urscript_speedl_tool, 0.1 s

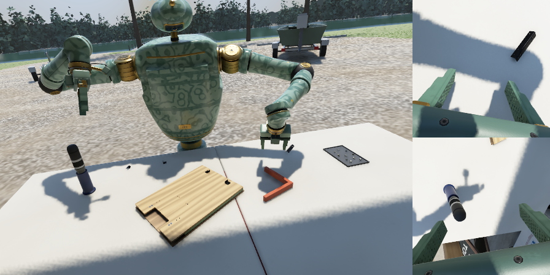R -437 211 724, -1 91 -42, 55 -35 -76, 110. L 243 470 832, 9 89 45, 98 1 -22, 75. Base. Camera 534, -4 44 90, 100 9 0

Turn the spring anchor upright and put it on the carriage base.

speedl(in_tool([0.000, 0.000, 0.000, 0.00, 0.00, 0.00]), a=5) # right
rq_move(0) # right
speedl(in_tool([0.100, 0.155, 0.069, 0.94, 0.32, -1.49]), a=5) # left
rq_move(73) # left
set_base([0.000, 0.000, 0.00])
